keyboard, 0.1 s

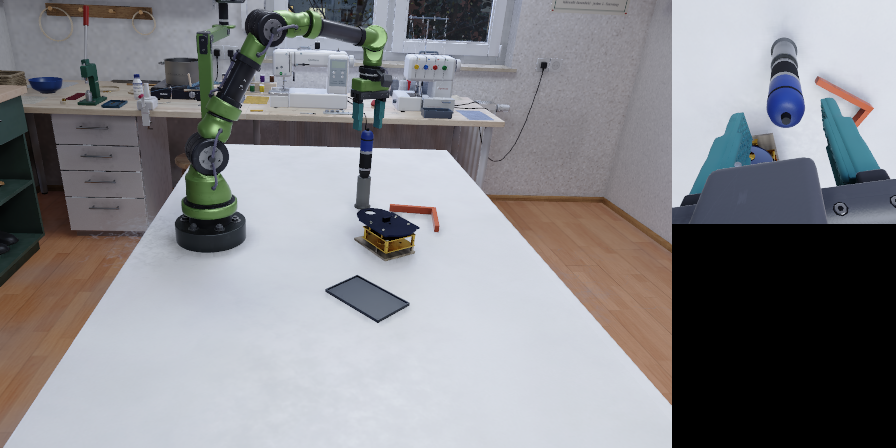R 101 328 1419, -1 100 0, 84 0 54, 58. Camera 571, 2 41 91, 100 -4 0

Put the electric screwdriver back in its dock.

esc
